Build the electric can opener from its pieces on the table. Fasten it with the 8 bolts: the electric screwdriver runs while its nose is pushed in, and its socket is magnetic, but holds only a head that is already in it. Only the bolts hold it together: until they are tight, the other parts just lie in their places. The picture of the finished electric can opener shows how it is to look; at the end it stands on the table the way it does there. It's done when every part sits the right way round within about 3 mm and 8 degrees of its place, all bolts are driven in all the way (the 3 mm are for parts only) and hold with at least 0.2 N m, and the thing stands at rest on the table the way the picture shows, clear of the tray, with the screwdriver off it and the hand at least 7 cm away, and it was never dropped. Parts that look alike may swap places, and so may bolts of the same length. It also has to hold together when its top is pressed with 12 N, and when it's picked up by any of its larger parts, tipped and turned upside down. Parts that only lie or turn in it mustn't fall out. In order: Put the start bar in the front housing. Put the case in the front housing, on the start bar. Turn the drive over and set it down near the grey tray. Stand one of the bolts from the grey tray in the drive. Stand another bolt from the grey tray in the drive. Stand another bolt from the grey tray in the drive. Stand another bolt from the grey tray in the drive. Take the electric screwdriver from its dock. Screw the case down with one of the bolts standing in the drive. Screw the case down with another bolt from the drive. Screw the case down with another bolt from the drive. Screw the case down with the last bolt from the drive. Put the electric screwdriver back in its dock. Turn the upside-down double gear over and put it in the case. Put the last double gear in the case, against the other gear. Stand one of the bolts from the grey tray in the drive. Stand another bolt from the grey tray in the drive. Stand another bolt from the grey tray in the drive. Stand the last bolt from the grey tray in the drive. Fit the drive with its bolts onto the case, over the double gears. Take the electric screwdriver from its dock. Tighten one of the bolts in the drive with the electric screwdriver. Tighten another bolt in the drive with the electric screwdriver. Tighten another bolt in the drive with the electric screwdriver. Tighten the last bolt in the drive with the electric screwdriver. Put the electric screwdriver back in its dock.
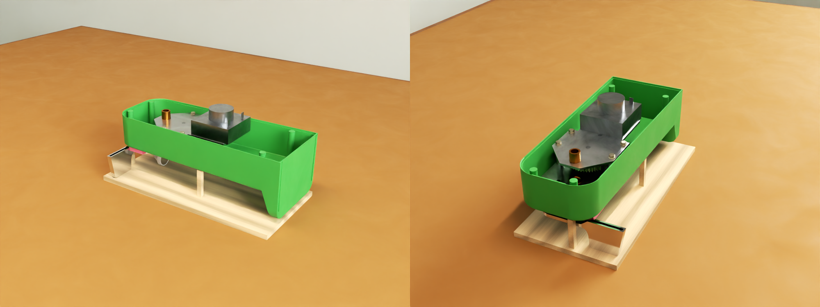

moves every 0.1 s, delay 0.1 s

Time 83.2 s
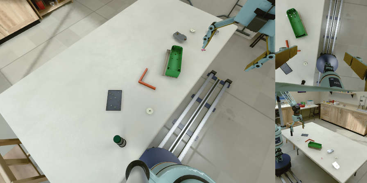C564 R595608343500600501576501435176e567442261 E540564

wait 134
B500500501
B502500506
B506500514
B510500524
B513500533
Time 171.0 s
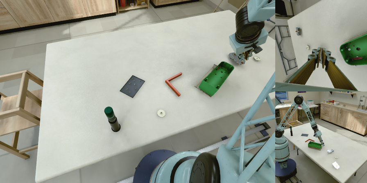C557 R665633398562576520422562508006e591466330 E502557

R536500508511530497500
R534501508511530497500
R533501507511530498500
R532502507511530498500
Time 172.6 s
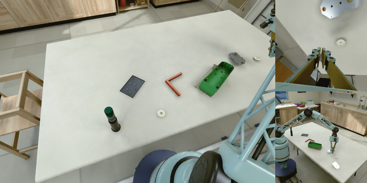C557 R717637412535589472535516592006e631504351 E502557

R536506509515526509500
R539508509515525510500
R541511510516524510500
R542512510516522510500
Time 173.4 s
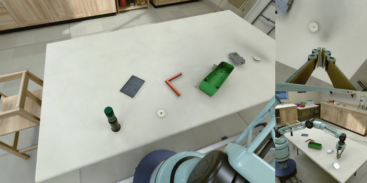C557 R747643420499600496582503557006e664535344 E502557

R515507503
R507503502
R503501502
hold
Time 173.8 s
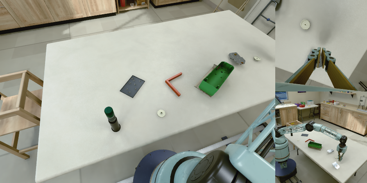C557 R753646421499600500584501555006e667538344 E502557

hold
hold
hold
hold
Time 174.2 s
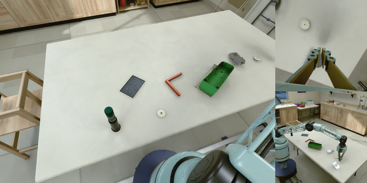C557 R753646421500600500584500555005e666538344 E502557

hold
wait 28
R499497499
R498492499
R498486499
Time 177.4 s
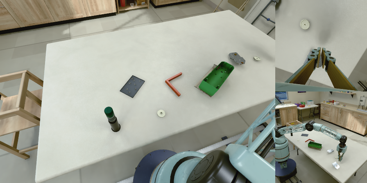C557 R753644421500600500583500555005e666536343 E502557

R498484499
R498487499499500501500
R499490499
R500496499
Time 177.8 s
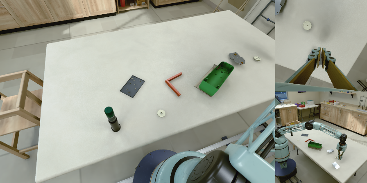C557 R752639420500600500583500555006e665534343 E502557

R500498499
hold
hold
hold
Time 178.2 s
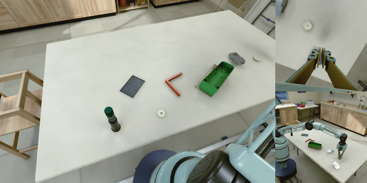C557 R752638420499600500583501555005e665534343 E502557

hold
R500500500
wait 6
B503494494
B508480482
B514464468
B519453458
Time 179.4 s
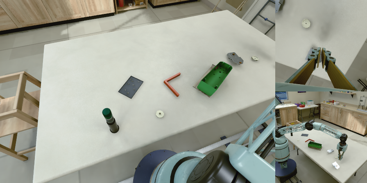C557 R752638420500600499584500555006e669534342 E503557

B522450454
B522454457
B519464465
B512479479
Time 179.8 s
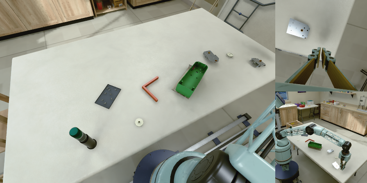C557 R752639420499600500583501555006e668535342 E502557

hold
hold
hold
hold
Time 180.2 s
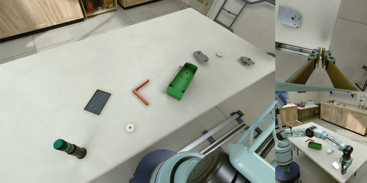C557 R752638420498600500583501555006e666535343 E502557

hold
hold
hold
hold
hold
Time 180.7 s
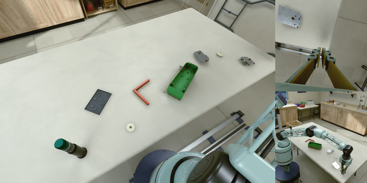C557 R752638420499600500583501555005e665534343 E502557

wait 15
R498500500500499500500
R493501501500497501500
R485502502501494502515
R478503504502488505500
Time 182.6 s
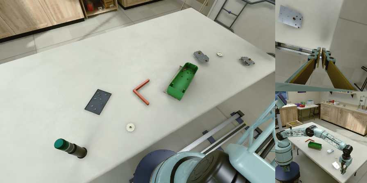C557 R749639421498600500581502559006e664532343 E502557

R473502504502482508500
R471503505503477510500
R469502504503474511500
R469501504503473512500
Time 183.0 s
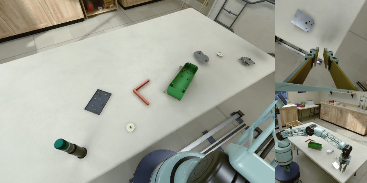C557 R737640423487599501559507580020e663531343 E502557

R470502505503472513500
R472504505503473513500
R472504504503473513500
R472505503503473513500
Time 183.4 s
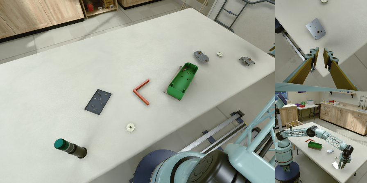C557 R725640425473596497523509597020e664538347 E502557

R471507502503472513500
R471508502503472513500
R471510503503473512500
R472512502502475511500
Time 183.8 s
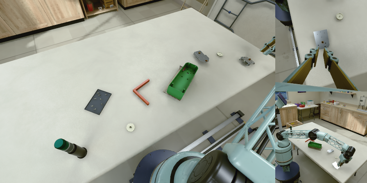C557 R713643426461591488482505598021e664549353 E502557

R473514500501479510500
R477518498501486508500
R482518497500492505500
R489514496
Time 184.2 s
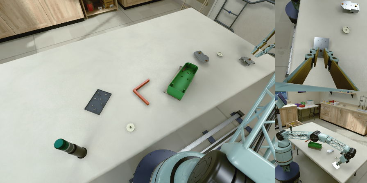C557 R704650425456588481461500592020e661555357 E502557

R494511498
hold
hold
hold
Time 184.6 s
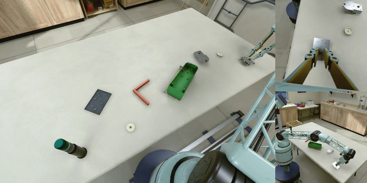C557 R702652425456587480460501592020e661555357 E502557

hold
hold
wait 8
R499502499
R496506498
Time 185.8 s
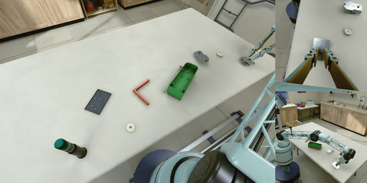C557 R702653425456587480460501592021e661554357 E502557

R495509498
R497506499
R499503499
hold
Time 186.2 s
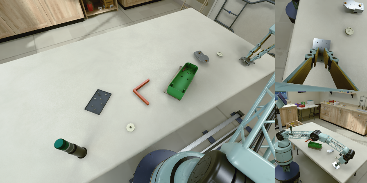C557 R701655424455587480460501592020e661553357 E502557

R500500500500500500479
hold
hold
hold
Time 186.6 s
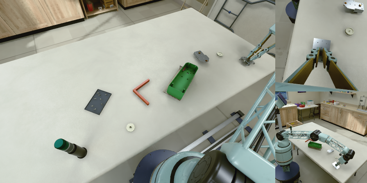C557 R701655424455587480460501592011e661553357 E502557

hold
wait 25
R500495500
R500488500
R500484501500502496500
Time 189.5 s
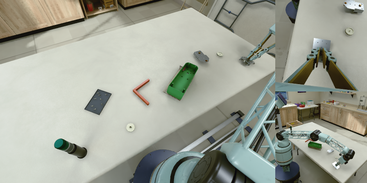C557 R701654424455587480460501592010e660552357 E502557

R500485501498505492500
R498488501496508485500
R497491502495511479500
R496492503494512474500
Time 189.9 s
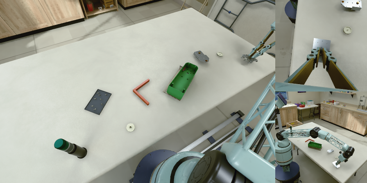C557 R700649424465592480469509595010e653536356 E502557

R497493503494513472500
R496493503493513472500
R496494503493514472500
R495496503493514473500
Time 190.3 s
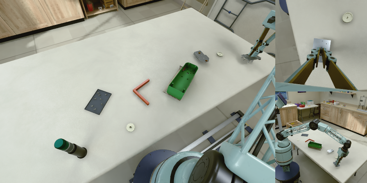C557 R699647425496597476495523597010e636518358 E502557

R495496503493513473500
R495496503492513473500
R496496503492514473500
R497498503492514473500
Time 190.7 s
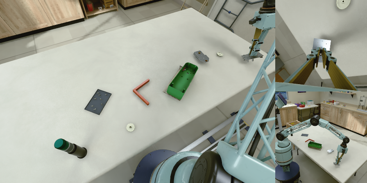C557 R697646426524591466524528593010e623516365 E502557

R496498503492514472500
R495499504492514472500
R495499504492514472500
R495500503492514473500
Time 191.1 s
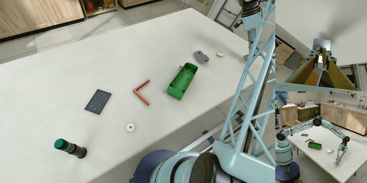C557 R696646427546574451552522582010e613528377 E502557

R495501503492514473500
R494502502492513475500
R495504502492511477500
R497507501494508482500
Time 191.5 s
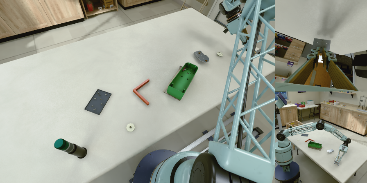C557 R694646428556552435572508569010e609549387 E502557

R498510500495506488500
R499511499497503493500
R500512499
R500507499
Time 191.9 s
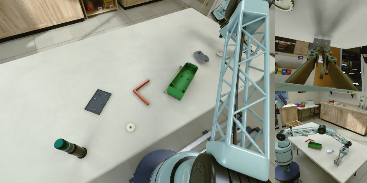C557 R693650428557540429578500563010e608561391 E502557

hold
hold
hold
R500500500
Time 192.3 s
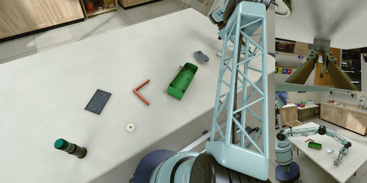C557 R693651428558540429578499563010e608561391 E502557

hold
hold
hold
hold
hold
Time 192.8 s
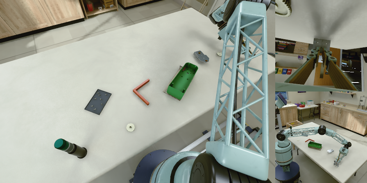C557 R693651428558540429578500563010e608562391 E502557

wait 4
R500501500
R500503499
hold
hold
hold
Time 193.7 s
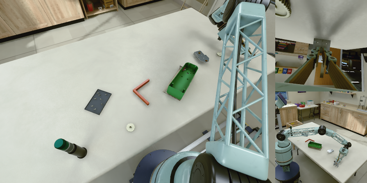C557 R693652428558539429578500563010e608563391 E502557

hold
hold
hold
hold
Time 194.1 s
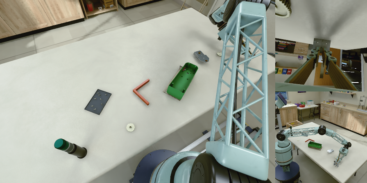C557 R693652428558540429578500563010e608562391 E502557

hold
hold
R500500500500500500515
R500500500500500500509
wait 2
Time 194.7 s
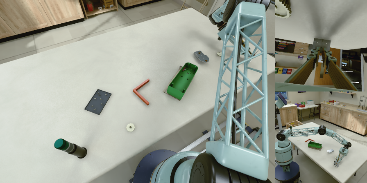C557 R693652428558539429578500563020e608562391 E502557

hold
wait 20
R499499502
R495497507
R490492514501500501500
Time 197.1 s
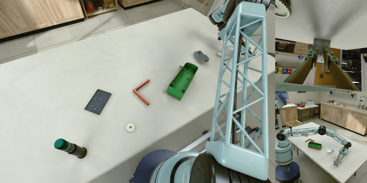C557 R693652429558540429578500563020e608563392 E502557

R485486521503500503500
R483481523507500505495
R484479519512500509500
R490478511516500512500
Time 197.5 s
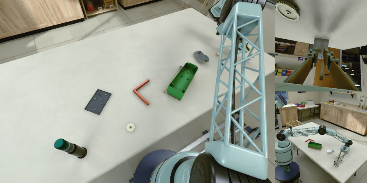C557 R687646437556547431578500563020e604558391 E502557

R499480500518500515500
R505483493519500516500
R509486487521501517500
R511488484522501518500
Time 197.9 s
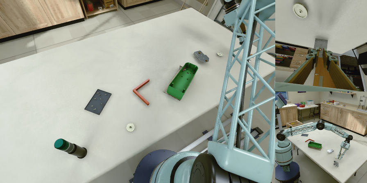C557 R687639437546570445577499563015e609531380 E502557

R514489481523501519500
R516491479525501521500
R519492476527501523500
R520494474528501523500
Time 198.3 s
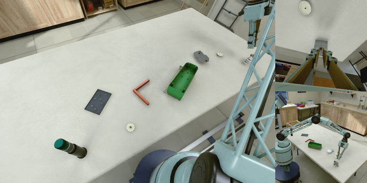C557 R692635429525592470578499563015e621505358 E502557

R521495475528501523500
R520498476527501522500
R520500476526500522500
R519504476526500522500
